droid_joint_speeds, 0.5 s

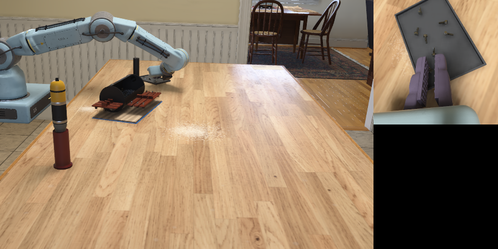R joints -4 69 15 53 5 105 22, 645 248 32, -48 69 -54, 82 57 0, 10. Torso joints 404. Base. Camera 844 -1648 488, -3 94 -34, 100 4 3

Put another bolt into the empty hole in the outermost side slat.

[-0.02, -0.01, 0.00, 0.11, 0.10, -0.15, 0.03, 0.86, 0.000, 0.000, 0.000, 0.000]
